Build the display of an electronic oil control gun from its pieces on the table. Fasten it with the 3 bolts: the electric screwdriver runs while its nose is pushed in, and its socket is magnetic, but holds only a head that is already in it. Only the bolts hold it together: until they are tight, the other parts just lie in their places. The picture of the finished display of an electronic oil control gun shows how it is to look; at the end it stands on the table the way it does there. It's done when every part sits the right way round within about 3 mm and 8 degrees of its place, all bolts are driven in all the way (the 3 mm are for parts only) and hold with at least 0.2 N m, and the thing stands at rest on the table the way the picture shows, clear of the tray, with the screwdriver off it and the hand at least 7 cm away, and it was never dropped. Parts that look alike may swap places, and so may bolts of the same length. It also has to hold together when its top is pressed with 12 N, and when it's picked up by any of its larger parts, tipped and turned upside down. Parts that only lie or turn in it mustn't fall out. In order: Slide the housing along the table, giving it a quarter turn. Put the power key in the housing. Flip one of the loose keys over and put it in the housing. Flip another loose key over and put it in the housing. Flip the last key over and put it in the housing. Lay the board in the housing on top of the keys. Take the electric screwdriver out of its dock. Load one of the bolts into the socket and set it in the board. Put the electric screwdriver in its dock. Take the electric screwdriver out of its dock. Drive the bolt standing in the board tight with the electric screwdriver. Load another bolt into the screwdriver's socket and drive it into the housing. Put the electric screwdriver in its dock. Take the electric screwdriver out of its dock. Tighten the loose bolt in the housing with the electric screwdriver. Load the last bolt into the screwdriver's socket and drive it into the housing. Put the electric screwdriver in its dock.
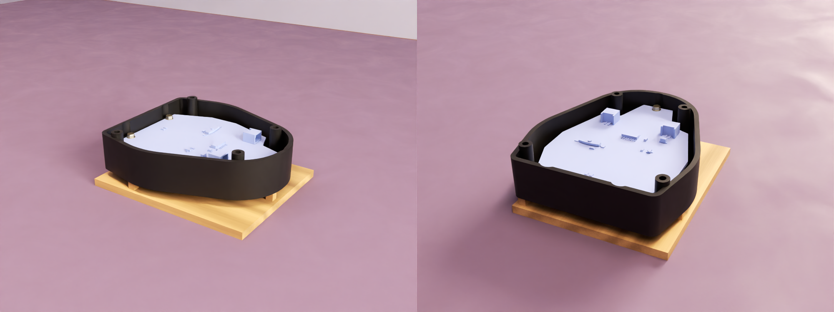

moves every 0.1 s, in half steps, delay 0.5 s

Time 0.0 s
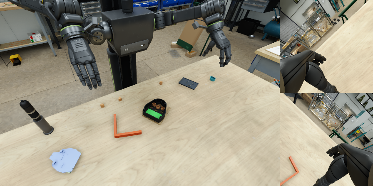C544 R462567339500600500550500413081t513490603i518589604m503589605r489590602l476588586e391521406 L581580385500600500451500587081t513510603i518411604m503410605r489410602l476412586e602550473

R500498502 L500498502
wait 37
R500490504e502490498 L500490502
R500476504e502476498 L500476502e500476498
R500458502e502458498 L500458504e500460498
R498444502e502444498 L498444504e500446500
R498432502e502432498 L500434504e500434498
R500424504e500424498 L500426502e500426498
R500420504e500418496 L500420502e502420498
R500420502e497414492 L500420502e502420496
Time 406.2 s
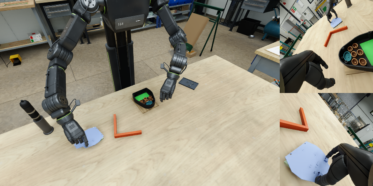C544 R435643323494599491575498433037t513506605i513573606m505538553r491536547l482535543e395585411 L531634378500600500552500586019t513482604i512439605m505463562r492466556l482467550e561592470

R519464521472498524500
R521466523472498524500
R521468523472500524500
R520470525472500526500
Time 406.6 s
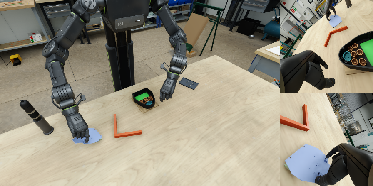C544 R436636325479594474575499434037t513506605i513573606m505538553r491536547l482535543e389583414 L531634378500600500552500586019t513482604i512439605m505463562r492466556l482467550e561592470

R522472525472500526500
R522476527472500526500
R522476527472500524500
R521470523477500521500t501510500
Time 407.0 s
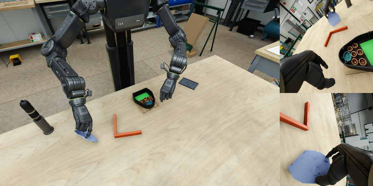C544 R439630328465584459576499435037t513506605i513573606m505538553r491536547l482535543e388585417 L531634378500600500552500586019t513482604i512439605m505463562r492466556l482467550e561592470

R515462519483500515500
R509452511489500509500
R504448506
R502448504
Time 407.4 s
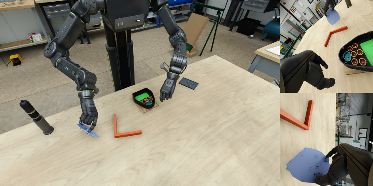C544 R442625331453569446576500435037t513506605i513573606m505538553r491536547l482535543e389589420 L531634378500600500552500586019t513482604i512439605m505463562r492466556l482467550e560592470

R500452504t499510500
R502464502
hold
hold
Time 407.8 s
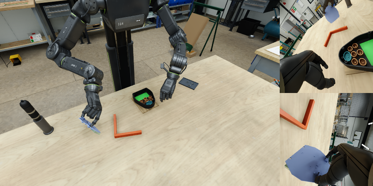C544 R444618334447559439576500435037t514506605i513573606m505538553r491536547l482535543e389589420 L531634378500600500552500586019t513482604i512439605m505463562r492466556l482467550e560592470

hold
hold
R500498504
hold
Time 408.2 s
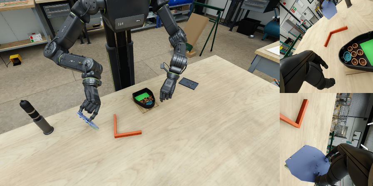C544 R444611334447559439576500435037t513506605i513573606m505538553r491536547l482535543e388587418 L531634378500600500552500586019t513482604i512439605m505463562r492466556l482467550e560592470

Rt500510499
hold
hold
hold
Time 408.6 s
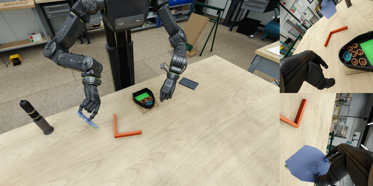C544 R444610334447559439576500435037t513506605i513573606m505538553r491536547l482535543e388587418 L531634378500600500552500586019t513482604i512439605m505463562r492466556l482467550e560592470

Rt500510500
hold
hold
hold
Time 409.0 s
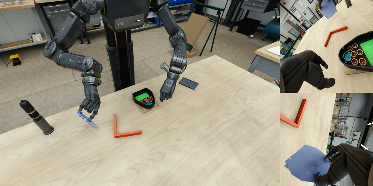C544 R444610334447559439576500435037t513506605i513573606m505538553r491536547l482535543e388587418 L531634378500600500552500586019t513482604i512439605m505463562r492466556l482467550e560592470

hold
hold
hold
hold
hold
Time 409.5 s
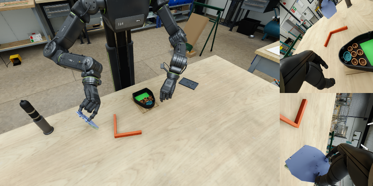C544 R444610334447559439576500435037t513506605i513573606m505538553r491536547l482535543e388587418 L531634378500600500552500586019t513482604i512439605m505463562r492466556l482467550e560592470

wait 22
Rt501510500
hold
hold
Rt500510500
hold
Rt499510500
hold
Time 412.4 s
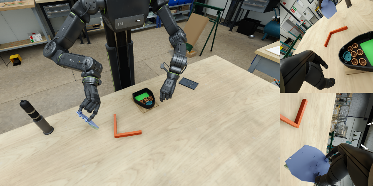C544 R444610334447559439576500435037t514506605i513573606m505538553r491536547l482535543e388587418 L531634378500600500552500586019t513482604i512439605m505463562r492466556l482467550e560592470

hold
hold
hold
hold
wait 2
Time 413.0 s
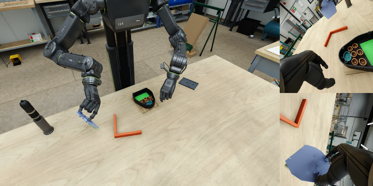C544 R444610334447559439576500435037t514506605i513573606m505538553r491536547l482535543e388587418 L531634378500600500552500586019t513482604i512439605m505463562r492466556l482467550e560592470

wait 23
Rt499510499
hold
hold
hold
hold
hold
Rt500510500
hold
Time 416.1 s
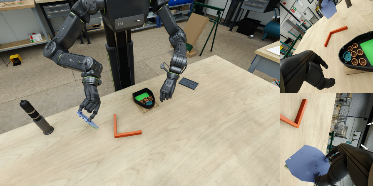C544 R444610334447559439576500435037t513506604i513573606m505538553r491536547l482535543e388587418 L531634378500600500552500586019t513482604i512439605m505463562r492466556l482467550e560592470

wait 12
R503498508500498500500 L504498504500500502500
R520498525498488500500 L512498507501498512500
R537498546498476500500 L521496509502498524500
R552500561498466500500t501510500 L529496512504496534500
R556500568498462500500 L533496512503496540500
R558500570498462500500 L535498512503496540500
R556500570498462500500t500510500 L535498512501496540500
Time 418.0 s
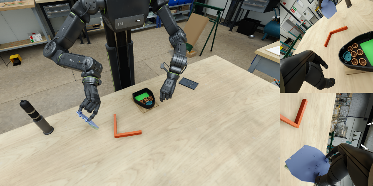C544 R445611334448559439576500435037t513506605i513573606m505538553r491536547l482535543e388586419 L531634378499600500552500586019t513482604i512439605m505463562r492466556l482467550e561592470

R556502570498462500500 L533498512502496538500
R556502570498462500500 L529498510502496534500
R556500570498460500500 L520500507
R558502570498460500500 L510500505501498510500
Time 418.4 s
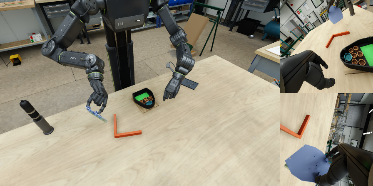C544 R454611344461558428588500452037t514506605i513573606m505538553r491536547l482535543e384585421 L536633380478598502549509587019t513482604i512439605m505463562r492466556l482467550e562593472

R556502568498460500500t499510499
R556502568498462498500
R556502568498462498500
R558502568498460500500
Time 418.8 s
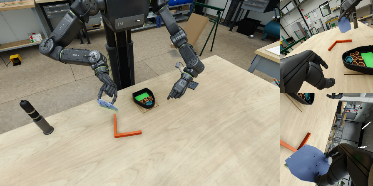C544 R464611356478557421596499473037t514506605i513573606m505538553r491536547l482535543e381584423 L540633381457590503544518588019t513482604i512439605m505463562r492466556l482467550e563593473

R558502568498460500500t500510500
R556500568498460500500
R556500568498460500500
R558500568498460500500
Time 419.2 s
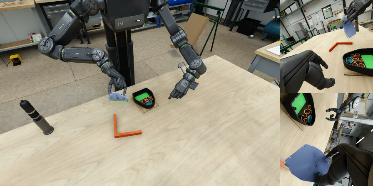C544 R475612368498556417600499497037t513506604i513573606m505538553r491536547l482535543e381584423 L541633381455589503543519588019t513482604i512439605m505463562r492466556l482467550e562593473

R558500568498460500500
R558500566498462500500
R556500564498462498500
R549502555500466498500
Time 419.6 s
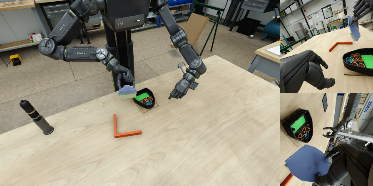C544 R486612379518555418598499521037t513506605i513573606m505538553r491536547l482535543e383584422 L541633381455589503543519588019t513482604i512439605m505463562r492466556l482467550e562593473

R532500536500476500500
R515498519500488500500
hold
hold
